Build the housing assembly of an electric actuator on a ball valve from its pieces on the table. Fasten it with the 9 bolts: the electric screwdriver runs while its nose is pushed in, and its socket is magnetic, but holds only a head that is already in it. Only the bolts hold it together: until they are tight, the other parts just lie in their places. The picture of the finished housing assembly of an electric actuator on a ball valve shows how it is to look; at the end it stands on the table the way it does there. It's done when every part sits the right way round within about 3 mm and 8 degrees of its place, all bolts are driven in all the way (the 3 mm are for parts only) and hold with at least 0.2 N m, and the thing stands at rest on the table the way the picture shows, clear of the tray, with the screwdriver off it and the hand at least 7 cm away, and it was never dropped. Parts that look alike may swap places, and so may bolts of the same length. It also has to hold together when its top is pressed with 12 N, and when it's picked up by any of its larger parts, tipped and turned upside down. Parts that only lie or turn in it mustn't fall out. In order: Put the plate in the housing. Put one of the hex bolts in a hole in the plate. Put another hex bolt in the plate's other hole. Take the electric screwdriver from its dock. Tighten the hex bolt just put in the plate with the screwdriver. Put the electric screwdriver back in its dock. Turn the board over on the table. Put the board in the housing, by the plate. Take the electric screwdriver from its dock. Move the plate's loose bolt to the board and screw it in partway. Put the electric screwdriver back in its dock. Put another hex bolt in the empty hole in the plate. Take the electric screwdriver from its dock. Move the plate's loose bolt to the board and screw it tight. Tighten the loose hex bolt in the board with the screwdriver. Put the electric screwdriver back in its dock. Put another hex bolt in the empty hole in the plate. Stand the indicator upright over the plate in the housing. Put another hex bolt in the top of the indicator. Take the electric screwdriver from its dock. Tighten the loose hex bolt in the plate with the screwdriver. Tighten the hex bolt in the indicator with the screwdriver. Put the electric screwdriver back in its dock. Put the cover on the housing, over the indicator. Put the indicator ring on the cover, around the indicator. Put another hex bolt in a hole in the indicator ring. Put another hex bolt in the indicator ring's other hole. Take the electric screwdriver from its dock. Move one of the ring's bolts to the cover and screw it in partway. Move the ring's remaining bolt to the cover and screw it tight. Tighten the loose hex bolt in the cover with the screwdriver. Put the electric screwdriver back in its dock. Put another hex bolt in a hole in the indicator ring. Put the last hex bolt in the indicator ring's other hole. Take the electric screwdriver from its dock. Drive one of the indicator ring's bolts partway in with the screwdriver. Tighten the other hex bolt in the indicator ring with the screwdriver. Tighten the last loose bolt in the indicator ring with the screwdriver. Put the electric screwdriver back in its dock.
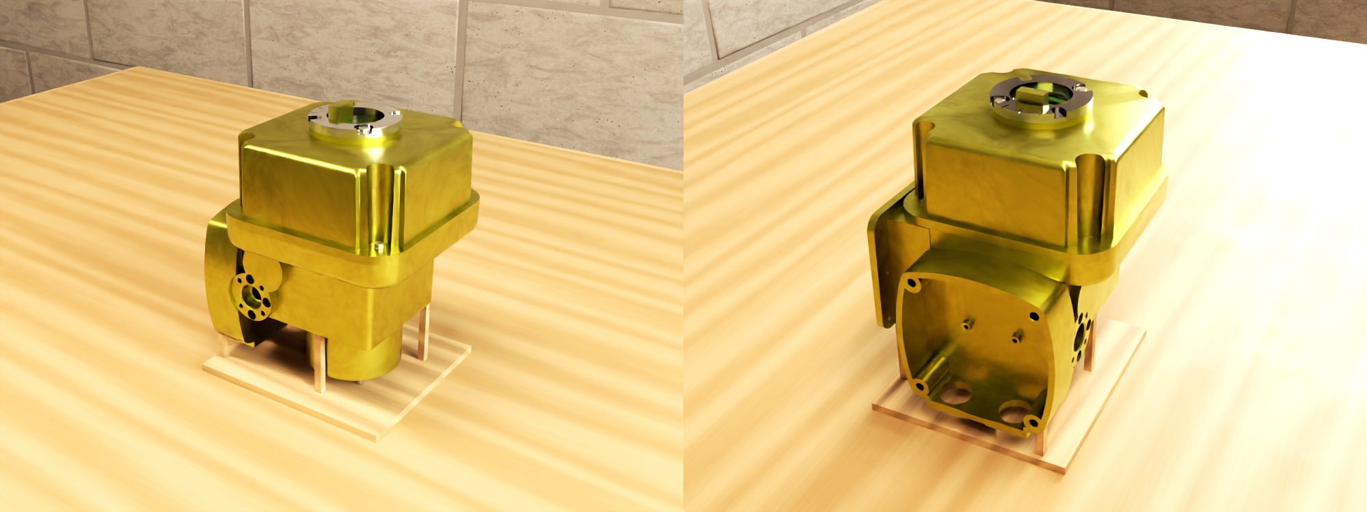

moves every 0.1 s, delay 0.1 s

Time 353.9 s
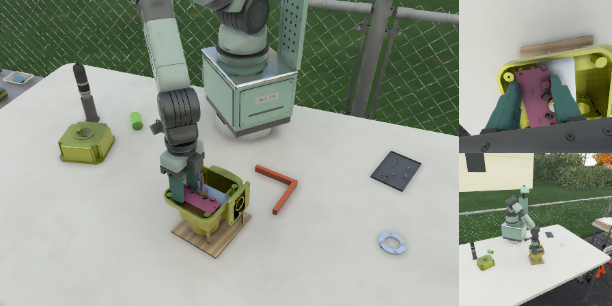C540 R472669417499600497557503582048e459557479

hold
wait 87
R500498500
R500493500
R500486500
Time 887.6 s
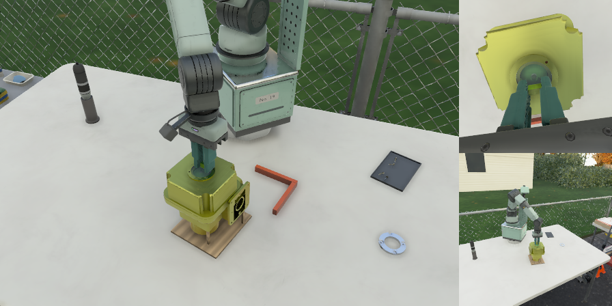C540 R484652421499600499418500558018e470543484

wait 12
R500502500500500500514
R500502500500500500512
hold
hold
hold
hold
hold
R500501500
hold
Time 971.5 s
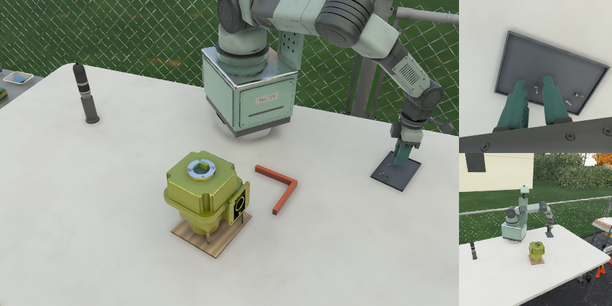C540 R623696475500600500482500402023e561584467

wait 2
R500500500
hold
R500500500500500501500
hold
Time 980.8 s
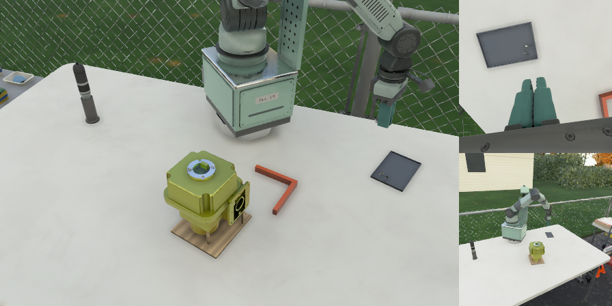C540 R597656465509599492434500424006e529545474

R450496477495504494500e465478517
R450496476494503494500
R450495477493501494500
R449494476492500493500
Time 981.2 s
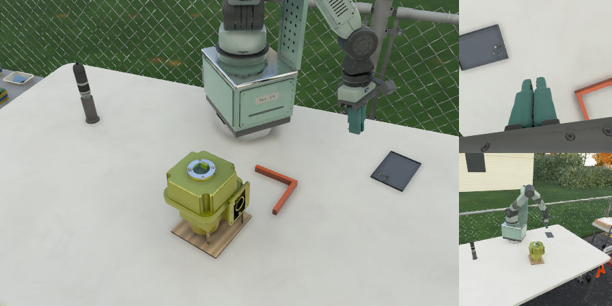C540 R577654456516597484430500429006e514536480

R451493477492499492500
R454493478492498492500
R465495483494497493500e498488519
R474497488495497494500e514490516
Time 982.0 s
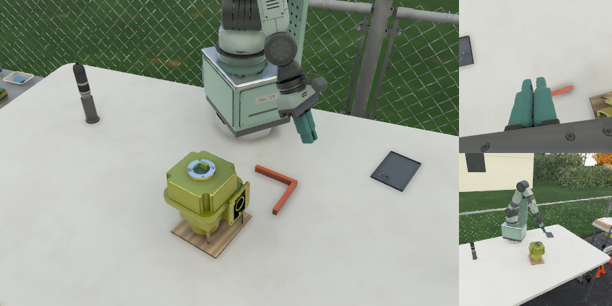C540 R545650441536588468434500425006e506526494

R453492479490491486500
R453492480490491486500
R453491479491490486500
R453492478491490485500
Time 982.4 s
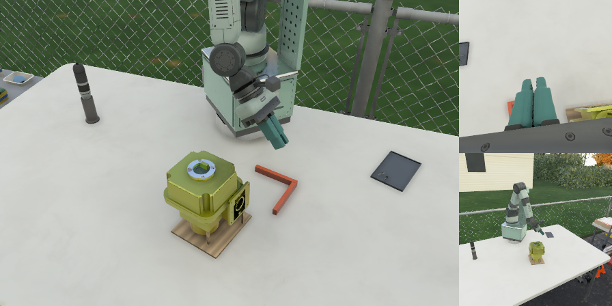C540 R526647433556574462444500417006e492530491

R452493480492491485500
R454493482493491485500e462529484
R456493483493491485500
R463494485494492487500
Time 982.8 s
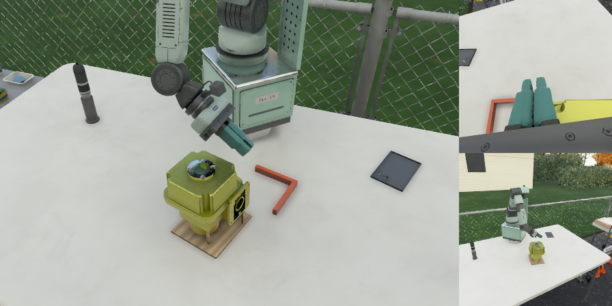C540 R506643425575556464456500410006e475540485

R469495487495494489500
R476497489497496492500
R486503493498498495500
R494507497
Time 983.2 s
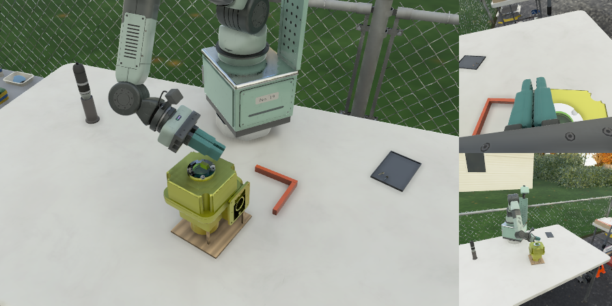C540 R493641419585541468465500406006e463551481

R499505499500500499500
R500501499
hold
hold
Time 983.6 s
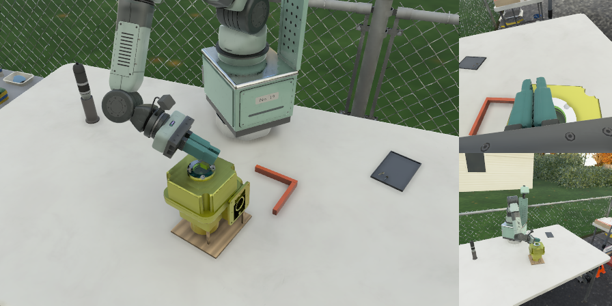C540 R491643419587539469466500406006e461554480

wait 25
R500502500
R500504500
R501505500
R501505500
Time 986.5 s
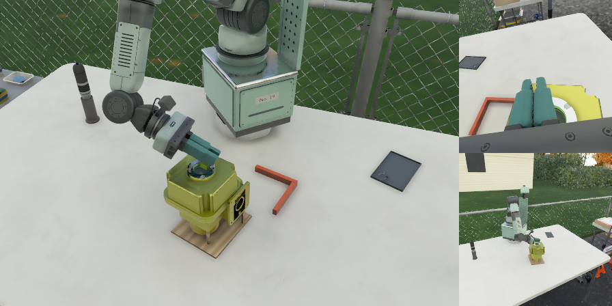C540 R491644419587539469466500406006e461555480

R500504500
hold
hold
R500500500
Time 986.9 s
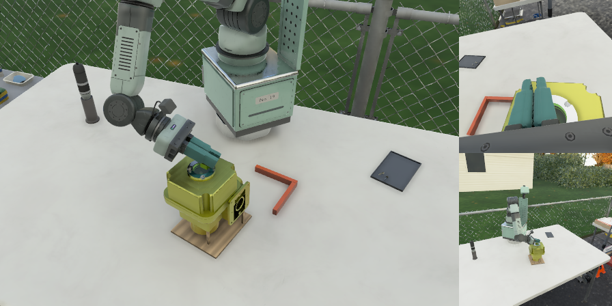C540 R491645419587539469466500406006e460556479

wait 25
R500501500
hold
R499502500
hold
R500502500
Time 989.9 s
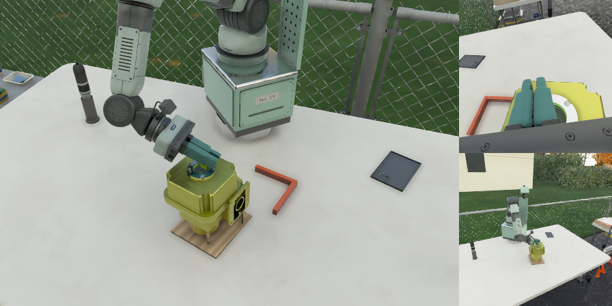C540 R491646419587539469466500406006e460556479

hold
hold
hold
hold
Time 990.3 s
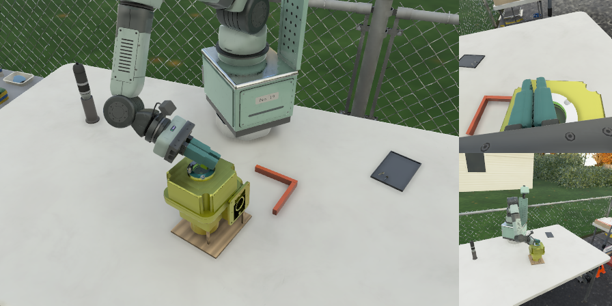C540 R491646419587539469466500406006e460556479

R501501500
hold
hold
R500502500
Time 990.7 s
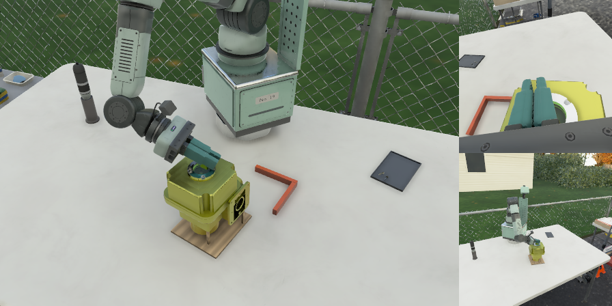C540 R491646419587539468466500406006e460556479

R500502500500499499500
R500501500499499498500
R500501500499500498500
R500500500499501498500
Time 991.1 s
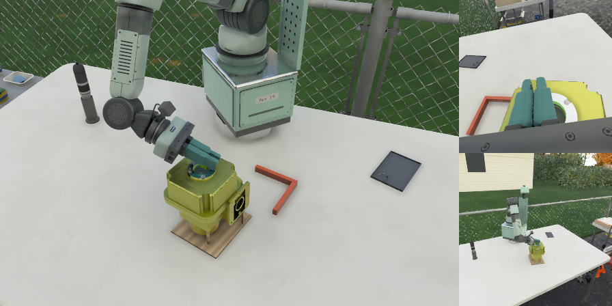C540 R491647419588537469467500406006e459558478

hold
hold
R500500500
hold
Re483504511
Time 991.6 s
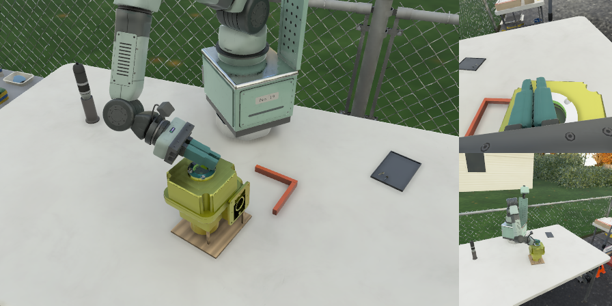C540 R491647419588535468466500406006e459558478

hold
R499500500500500500500
hold
hold
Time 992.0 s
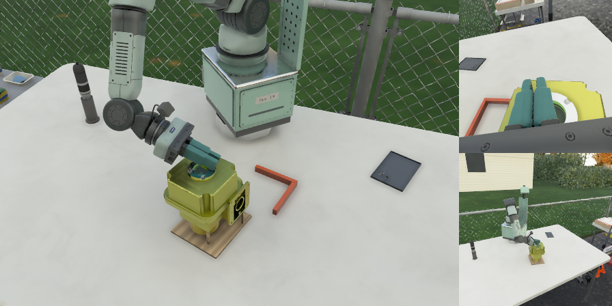C540 R491647419588535468466500406006e454559481

hold
hold
hold
hold
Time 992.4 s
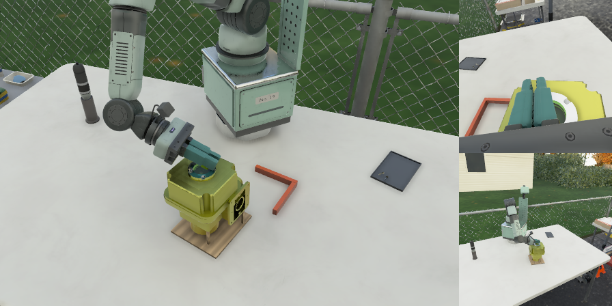C540 R491647419588535468466500406006e454559481

hold
hold
hold
hold
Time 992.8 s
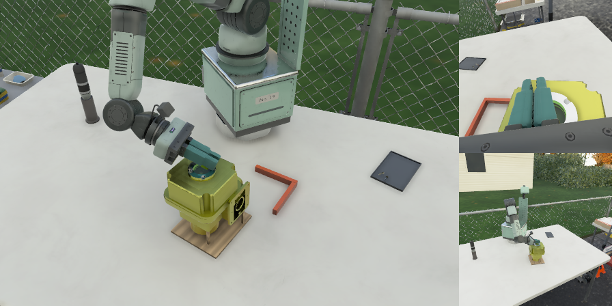C540 R491647419588535468466500406006e454559481

hold
hold
hold
hold
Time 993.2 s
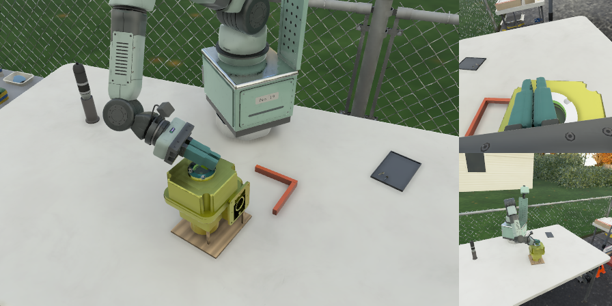C540 R491647419588535468466500406006e454559481

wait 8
R500499500
hold
R500499501
hold
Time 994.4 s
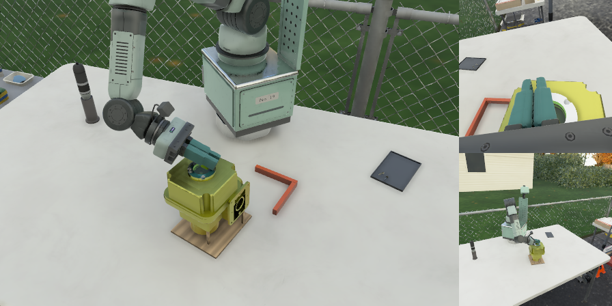C540 R491646419588535468466500406006e455559481

R499499501500500500514
R500500500500500500504
R500500500
hold
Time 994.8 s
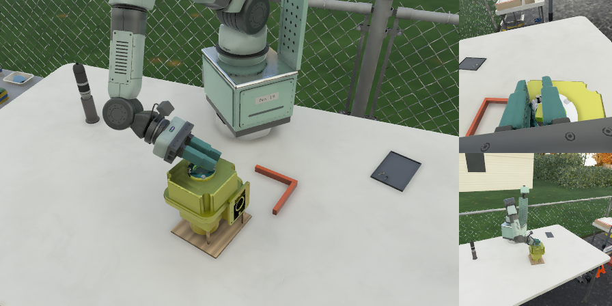C540 R491646419588535468466500406020e454559482

hold
hold
hold
hold
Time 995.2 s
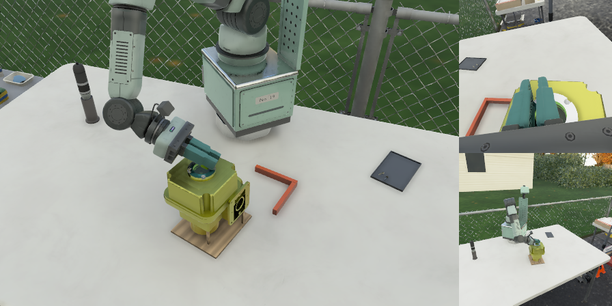C540 R491646419588535468466500406010e454559482

hold
hold
hold
hold
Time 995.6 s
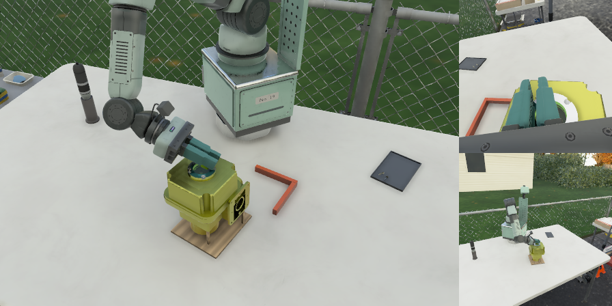C540 R491646419588535468466500406010e454559482

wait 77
R500497500
R500492500500500500505
R499483502501500501500
R497474504501499503500
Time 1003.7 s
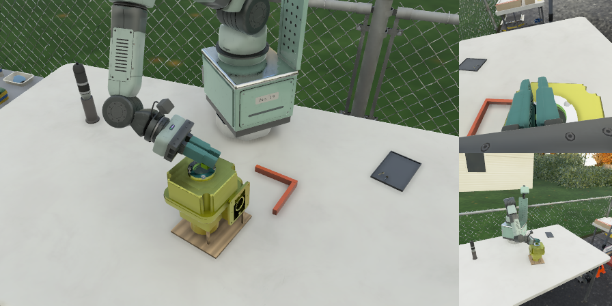C540 R491644419588536468466500406010e455558482

R488474513502498506500
R477482526503498509504
R467491537504498511500
R463497541504497511503
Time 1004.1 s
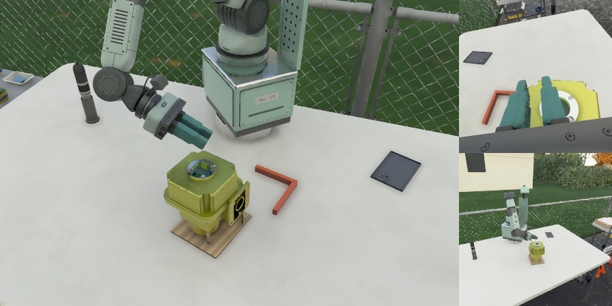C540 R485635427584545471468500405019e459548488

R461501543504497511500
R460503543503497512503
R459503543503497512500
R460503541504497511504
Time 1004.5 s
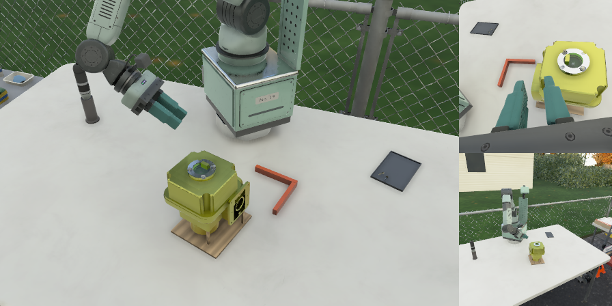C540 R469635444577560477471500404025e460540498

R459503542504497512500
R460504541503497512503
R460503542503497512500
R459503543503497512503
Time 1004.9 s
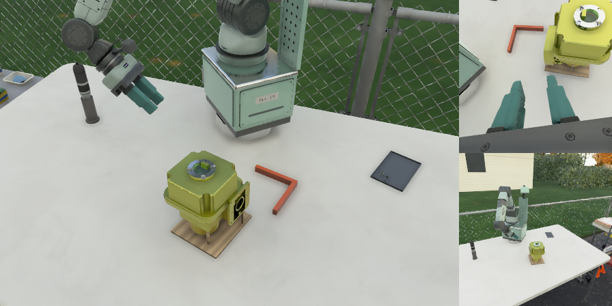C540 R452637462566573482475500403032e460536505

R458502543503497512500
R460503542503497511504
R458503543503498512500
R459503542503498512503
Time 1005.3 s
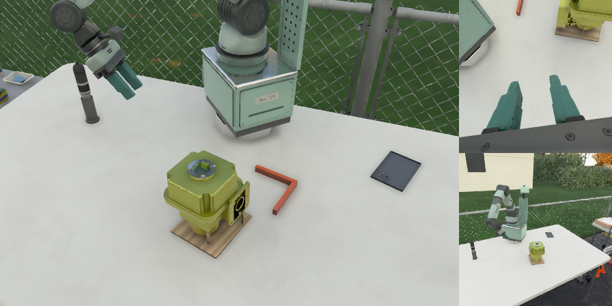C540 R435638480554583488479500402039e459534511

R460502541503497512500
R459501542502497512503
R458500542502497512500
R458500542502497512504
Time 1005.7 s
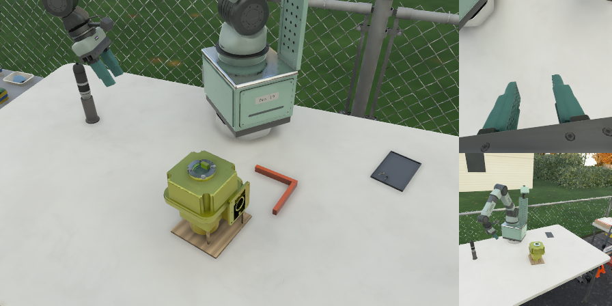C540 R418638498539592492482500402045e457534516

R459501541502498512500
R460501542502498512503
R460500542502497512500
R458500542502497512503
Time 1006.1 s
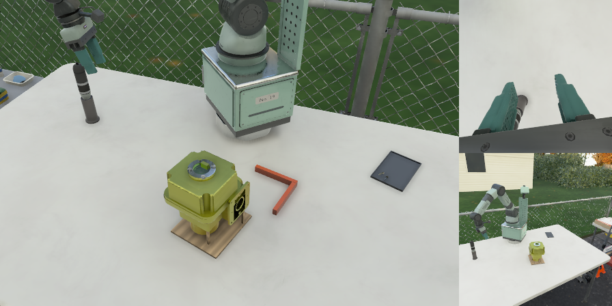C540 R401638515524597496485500401052e454534522

R460500540502498512500
R460500540502498512500
R467503534501498511500
R475510525501498509500
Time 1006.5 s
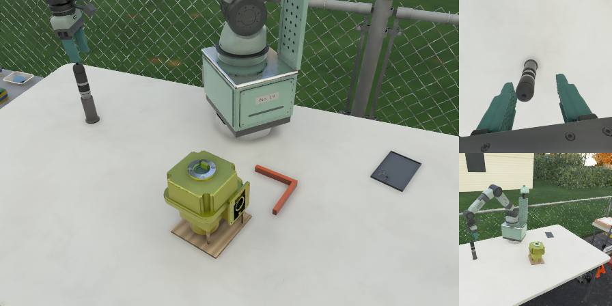C540 R384638532507600499489500401055e450536527

R485514514501499506500
R493515506
R499511501500500501500
hold
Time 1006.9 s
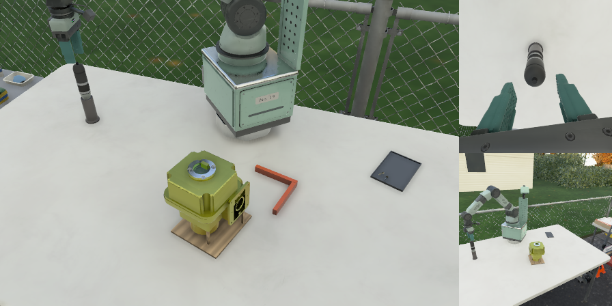C540 R379644538501600500490500400055e446539530

hold
hold
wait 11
R500501500
R500503500e499502496
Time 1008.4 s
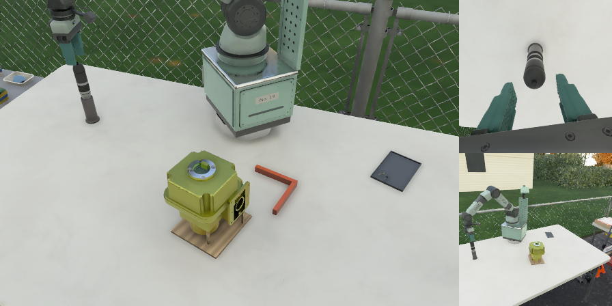C540 R379644538500600500490500400055e446540530

R500507500
R500511500
R499515501
R499517501
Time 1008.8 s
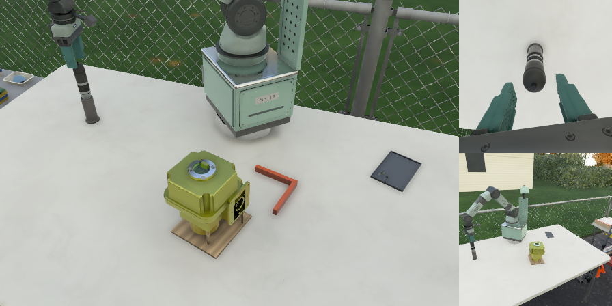C540 R379648538500600500490500400055e445541529

R499519501
R501523501500500499500
R501527500
R500526499
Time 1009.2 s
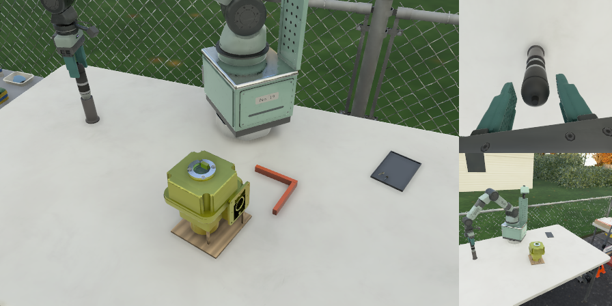C540 R379657538501600500490500400055e441545529

R500522500
R500515501
R500508501
R500504500
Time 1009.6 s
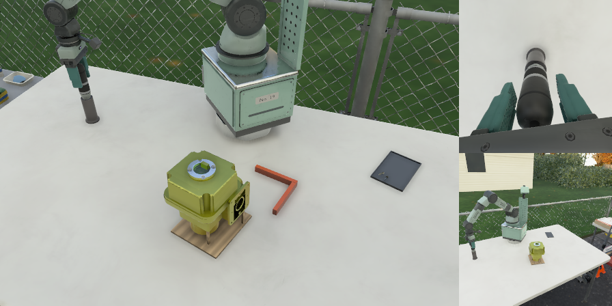C540 R379665538501600500490500400055e437549529

R500502500
R500501500
hold
hold
hold
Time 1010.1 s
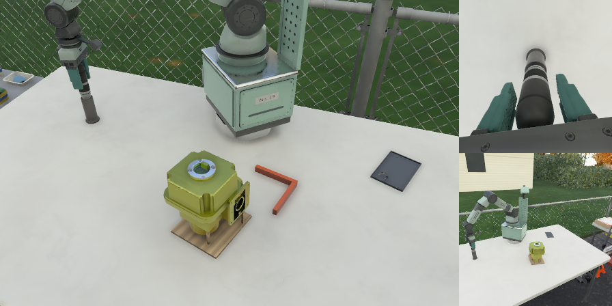C540 R379666538501600500490500400055e436550529

hold
R500500500500500500460
R500500500500500500460
R500500500500500500460
R500500500500500500463
hold
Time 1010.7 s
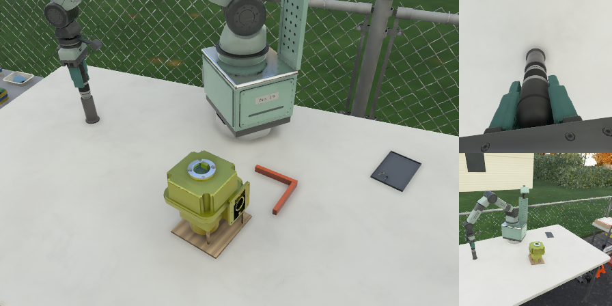C540 R379666538501600500490500400035e436550529

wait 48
R500499500
R500494500
R500486500
R500473500
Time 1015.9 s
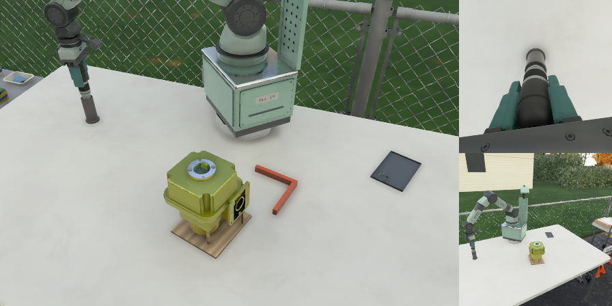C540 R379664538501600500490500400035e436550529

R500462500
R499456500
R500455498
R505460493500501500500
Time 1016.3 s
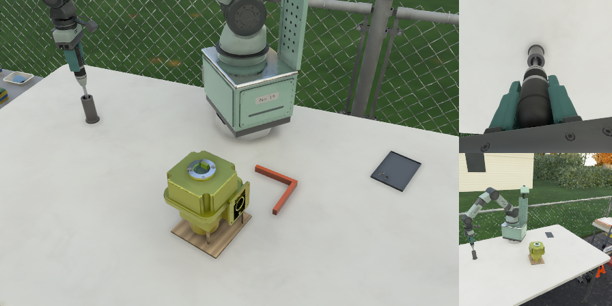C540 R379649538501600500490500400035e442543529

R512468485500504500500
R522476473500507500500
R530484463500509500500
R534488459500510500500
